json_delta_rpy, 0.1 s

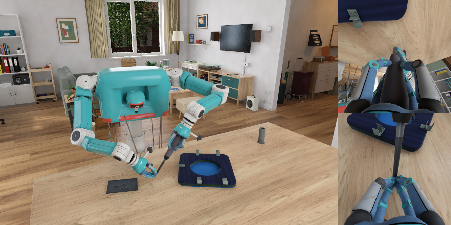R 468 8 44, -1 70 -72, 75 -47 -47, 0, tips 0 -4 123, 5 0 123, 0 6 124, -6 0 124. L 472 108 180, -3 -54 -84, 92 31 -23, 22, tips 0 17 122, 18 0 122, 0 -18 122, -17 0 122. Base. Camera 1447 -210 703, -91 28 -32, 30 95 -2

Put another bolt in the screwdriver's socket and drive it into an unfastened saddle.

{"left": {"position": {"x": 0.4, "y": 0.2, "z": 0.0}, "rotation": {"roll": -0.3, "pitch": -2.7, "yaw": -4.8}, "grip": 0.06}}
